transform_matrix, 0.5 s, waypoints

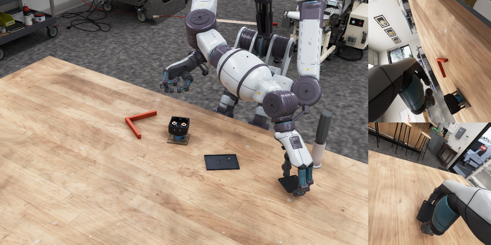R 717 461 803, 0 0 -100, 64 76 0, 65, tips 22 15 153, 30 101 155, 6 102 154. L 560 -86 878, 83 48 -28, -48 88 6, 1, tips 24 -42 134, 27 -74 135, 8 -54 93. Base. Camera 1772 676 1699, -71 -42 -56, -52 85 3
right matrix: -0.765 0.644 0.002 0.717 0.644 0.765 0.004 0.461 0.001 0.004 -1.000 0.803; gripper: 0.065; thumb: 0.022 0.015 0.153; index: 0.030 0.101 0.155; middle: 0.006 0.102 0.154
left matrix: -0.272 -0.480 0.834 0.560 -0.084 0.875 0.476 -0.086 -0.959 0.060 -0.279 0.878; gripper: 0.001; thumb: 0.024 -0.042 0.134; index: 0.027 -0.074 0.135; middle: 0.008 -0.054 0.093
base: 0.000 0.000 0.000

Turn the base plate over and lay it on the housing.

right matrix: -0.765 0.644 0.000 0.718 0.644 0.765 0.003 0.460 0.002 0.002 -1.000 0.809; gripper: 0.051; thumb: 0.022 0.021 0.153; index: 0.030 0.097 0.155; middle: 0.006 0.100 0.154
left matrix: -0.273 -0.480 0.834 0.560 -0.084 0.875 0.477 -0.086 -0.958 0.060 -0.279 0.878
